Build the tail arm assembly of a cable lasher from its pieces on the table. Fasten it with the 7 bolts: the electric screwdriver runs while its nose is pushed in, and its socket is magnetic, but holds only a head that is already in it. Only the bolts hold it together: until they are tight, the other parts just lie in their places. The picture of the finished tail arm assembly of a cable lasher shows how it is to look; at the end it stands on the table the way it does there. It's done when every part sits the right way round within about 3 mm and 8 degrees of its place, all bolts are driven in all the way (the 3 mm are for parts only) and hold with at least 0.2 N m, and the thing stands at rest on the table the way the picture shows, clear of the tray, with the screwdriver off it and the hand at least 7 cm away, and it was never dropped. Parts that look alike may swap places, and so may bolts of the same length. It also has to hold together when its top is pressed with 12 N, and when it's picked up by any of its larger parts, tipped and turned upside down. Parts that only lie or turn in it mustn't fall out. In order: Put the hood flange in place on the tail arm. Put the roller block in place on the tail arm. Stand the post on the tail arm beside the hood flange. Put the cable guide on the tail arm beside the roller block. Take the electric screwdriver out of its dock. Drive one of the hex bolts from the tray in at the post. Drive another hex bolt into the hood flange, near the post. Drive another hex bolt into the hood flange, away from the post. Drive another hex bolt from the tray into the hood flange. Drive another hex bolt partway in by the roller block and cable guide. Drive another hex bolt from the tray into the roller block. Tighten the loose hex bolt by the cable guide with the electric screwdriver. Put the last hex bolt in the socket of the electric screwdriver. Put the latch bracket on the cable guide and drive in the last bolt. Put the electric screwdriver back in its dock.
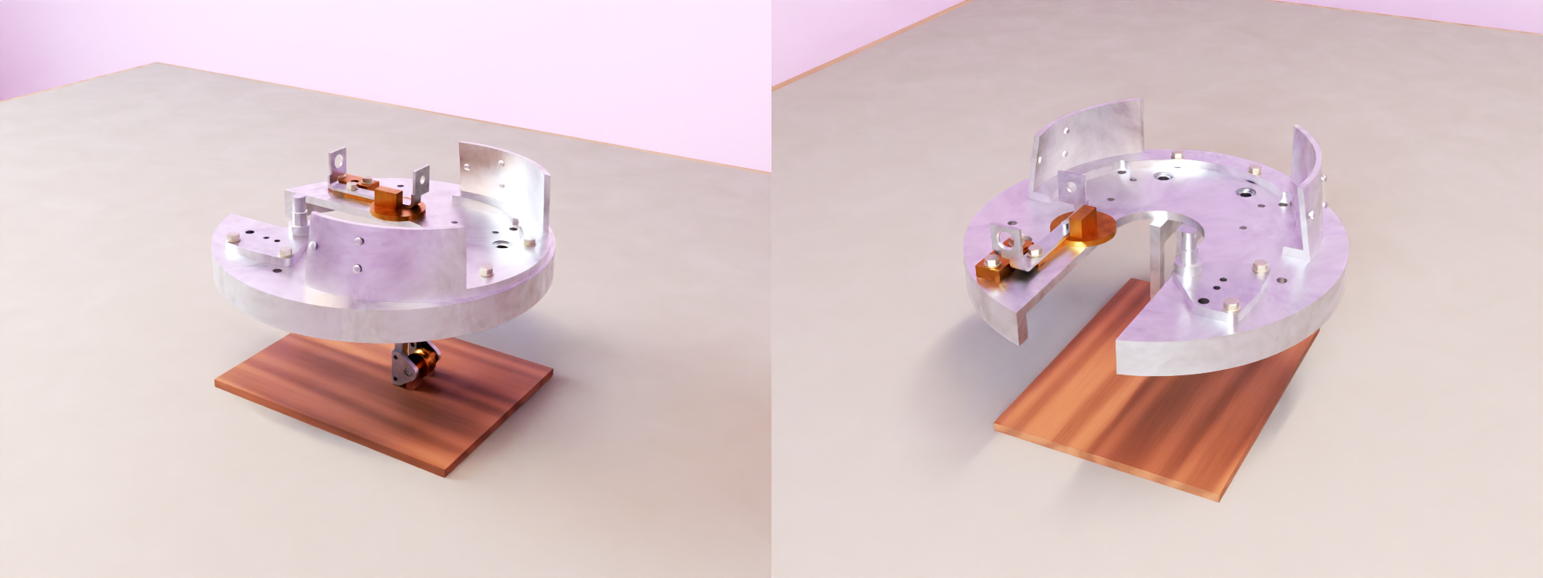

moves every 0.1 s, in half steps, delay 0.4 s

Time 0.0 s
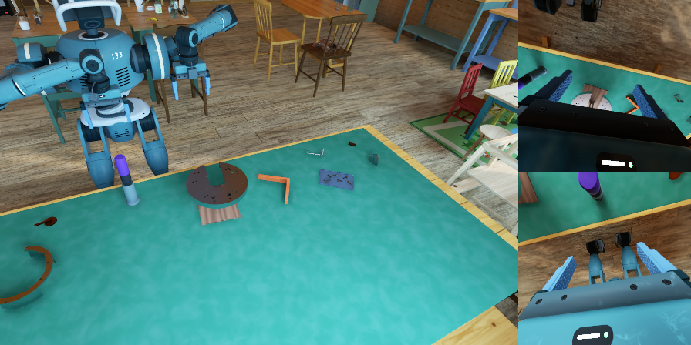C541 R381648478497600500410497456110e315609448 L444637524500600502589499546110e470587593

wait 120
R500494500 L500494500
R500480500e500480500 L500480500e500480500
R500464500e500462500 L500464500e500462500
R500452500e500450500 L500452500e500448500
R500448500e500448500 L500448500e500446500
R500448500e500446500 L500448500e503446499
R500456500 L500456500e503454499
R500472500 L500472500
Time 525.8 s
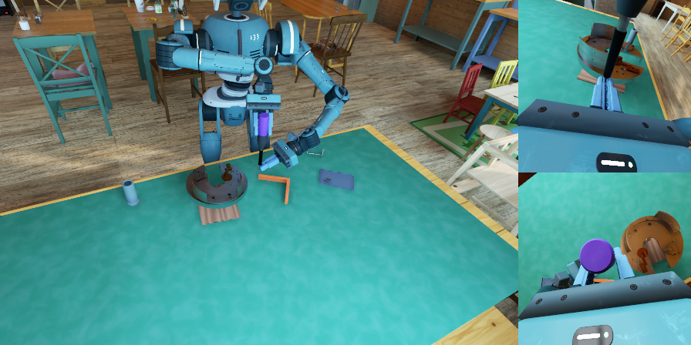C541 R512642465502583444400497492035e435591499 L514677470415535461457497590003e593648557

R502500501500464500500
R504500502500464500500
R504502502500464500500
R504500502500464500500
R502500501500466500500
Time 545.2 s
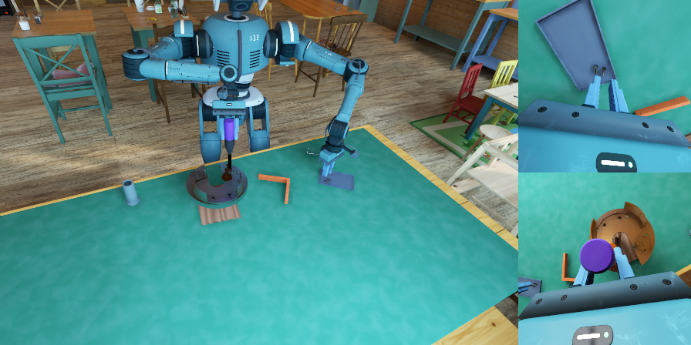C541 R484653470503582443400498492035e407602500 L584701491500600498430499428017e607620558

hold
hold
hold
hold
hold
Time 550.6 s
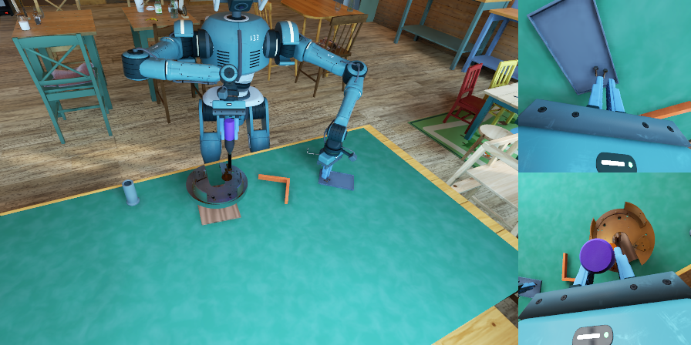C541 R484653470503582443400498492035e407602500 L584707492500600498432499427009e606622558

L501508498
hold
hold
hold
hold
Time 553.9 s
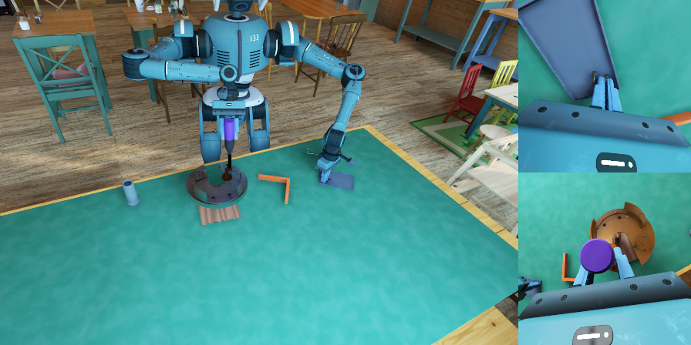C541 R484653470503582443400498492035e407602500 L584712492500600498432499426003e605625557

R525432496 L450470484481542526500
R542450489 L443478480477548529500
R562474486 L437480477473550529500
R575492484 L437478477468550528500e501506510
R582500483 L437476477465550526500
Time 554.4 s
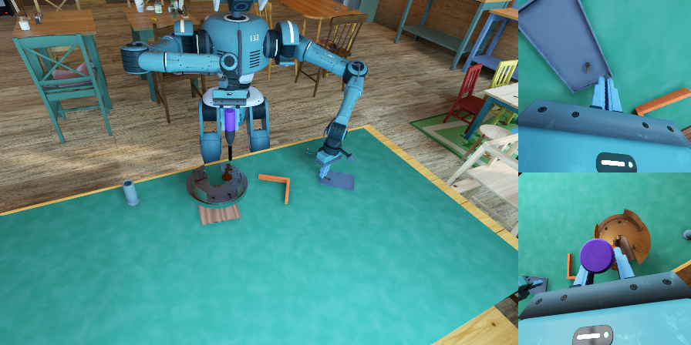C541 R484641470503583444400498492035e407596500 L579704490491599493424489436003e607622559

R582500483 L438474475463548525500
R568506489 L437476477460546524500
R549512495 L439474478458544523500
R526514498 L438472480454542521500
R510512499 L436470479451540519500
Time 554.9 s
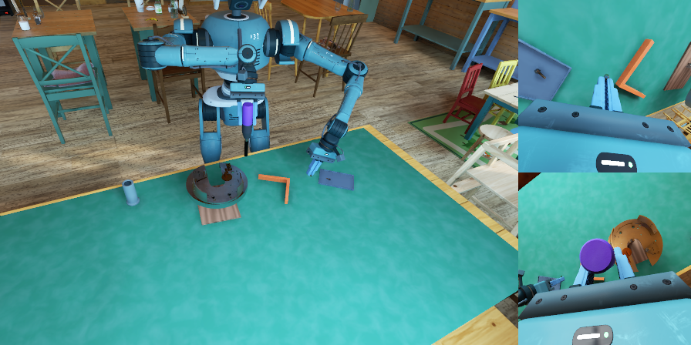C541 R501635467502583444400497492035e424592498 L563697485461590479411458482003e608624562

R502508501 L435472481448536520500
L434472482446534519500
L439472482445530518500
L441470483444528515500
L442472482440526513500
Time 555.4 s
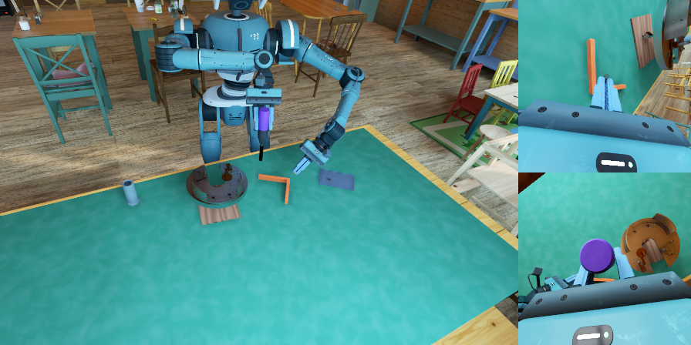C541 R512638465503583444400498492035e435593498 L547690479435569468424445535003e606631564

L441470479439522515500
L444472478442518514500
L448474483449512511500
L450482484459508507500
L451490485475504504500
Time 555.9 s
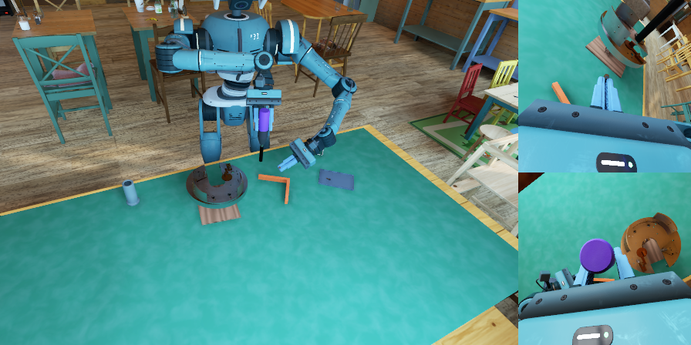C541 R512638465503583444400498492035e435593498 L531682475417540461447465577003e600644565

L462498486487502502500
L476500489
L488502493
hold
hold
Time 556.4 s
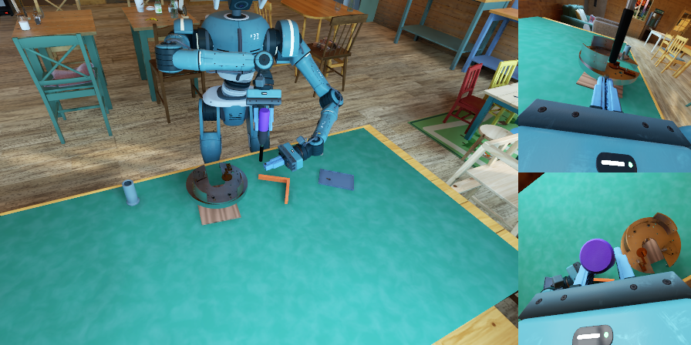C541 R512638465503583444400498492035e435593498 L517677471410516459457496590003e589657563

hold
hold
hold
hold
hold
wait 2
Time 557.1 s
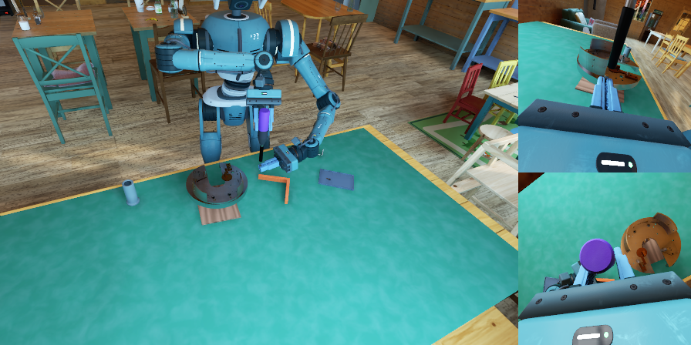C541 R512638465503583444400498492035e435593498 L514678469410515458458497591003e587659561

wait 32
R500500500
R501508498
R500514496
R499514497
R498510499 L499498502
hold
hold
R500498500
hold
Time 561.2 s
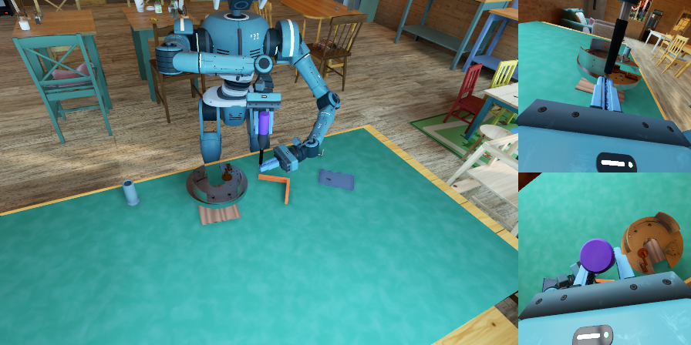C541 R512641465503583444400498492035e435595498 L514678469410515458458497591003e587659561

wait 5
R499500502
R499504502
R500506500
R500506500
R501504503
R502502505
hold
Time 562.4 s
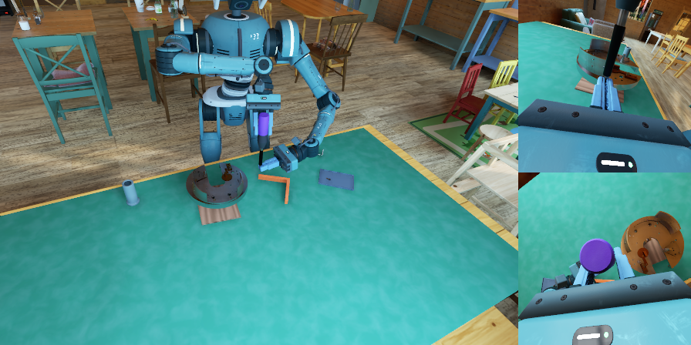C541 R512642465503583444400498492035e435595498 L514677470410515458458497591003e587658561

R499500502
R494500499
R493500496
R496502498
R503502499
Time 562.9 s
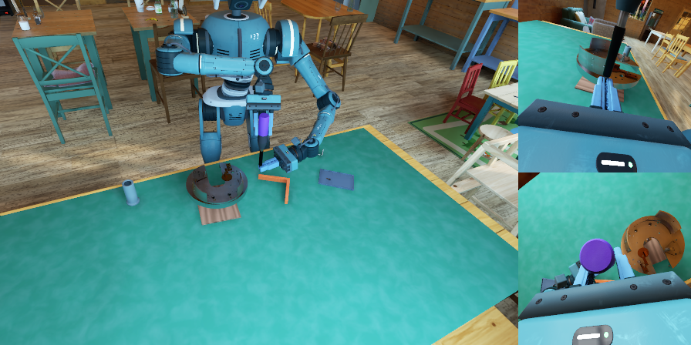C541 R512643465502582443400497492035e435595498 L514678470410516459458497591003e587658561

R506500501
R507498504
R504500502
R498500499 L500498500
R496500495
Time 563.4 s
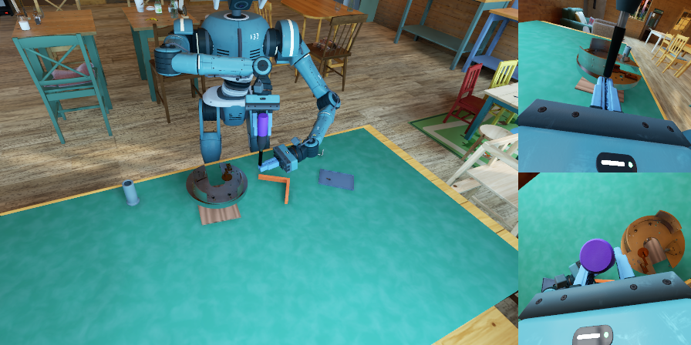C541 R512643465503583444400498492035e434596498 L514678469410515458458497591003e587658561

R494500494
hold
R500498500
R506498501
R508500502
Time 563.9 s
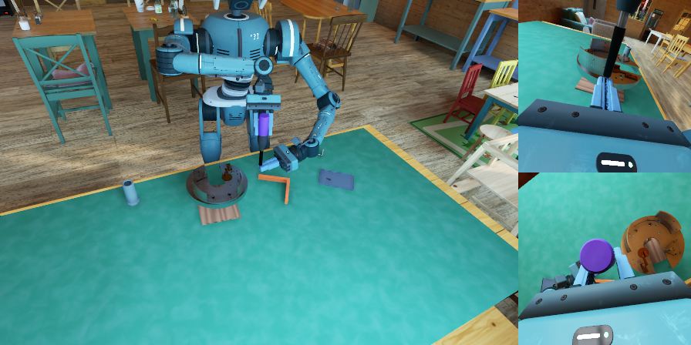C541 R512642465503583444400498492035e435595498 L514678469410515458458497591003e587658561

R504500500
R498500499
R497498496
hold
hold
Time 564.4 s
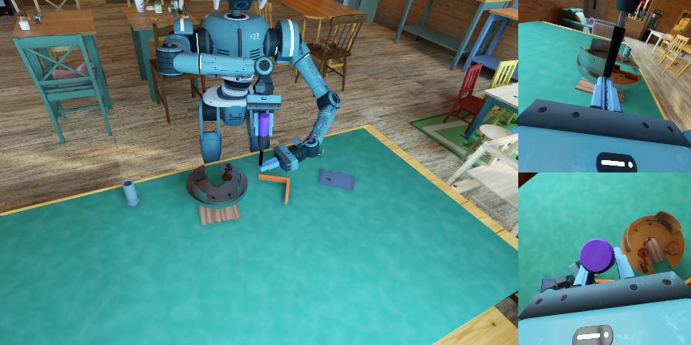C541 R512642465502583444400497492035e436595498 L514678469410515458457497590003e587658561

hold
hold
hold
Re500476504
hold
hold
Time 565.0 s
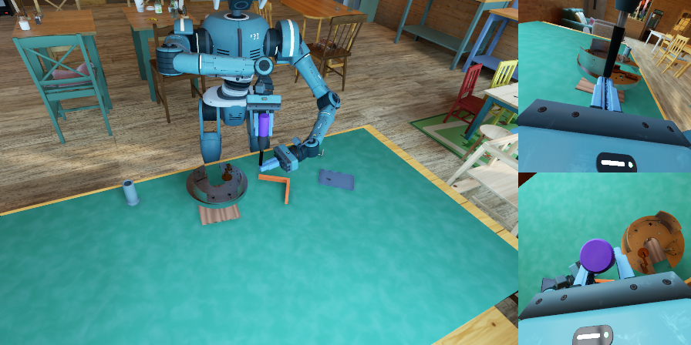C541 R512642464502583445400498492035e435595498 L514678469410515458457497590003e587658561

hold
hold
hold
hold
hold
hold
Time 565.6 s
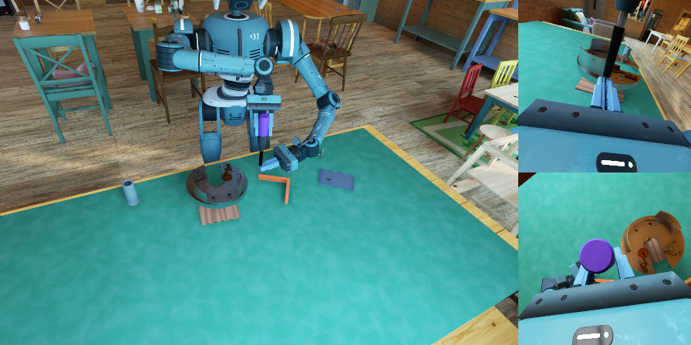C541 R512642464502583445400498492035e435592499 L514678469410515458457497590003e587658561

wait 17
R499500502
R498500504
R501500503498488499500
R502500501500474500500
R502502501500466500500
R504502502498464499500
R504500502499464502500
R504500502499464502500
R502502501500464500500
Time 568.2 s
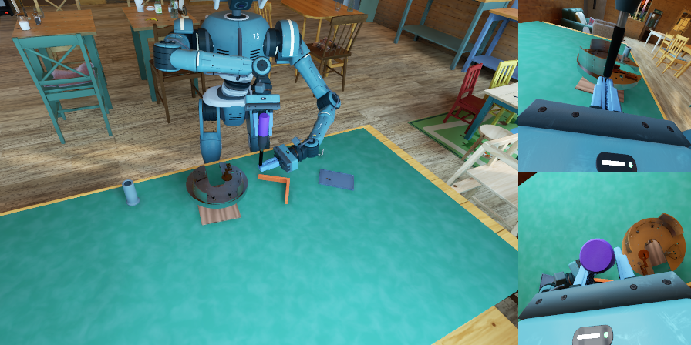C541 R512642465508583445401498483035e432593498 L514678470410515458458497591003e587658561

R502502501500466500500
R502498501500476500500
hold
hold
hold
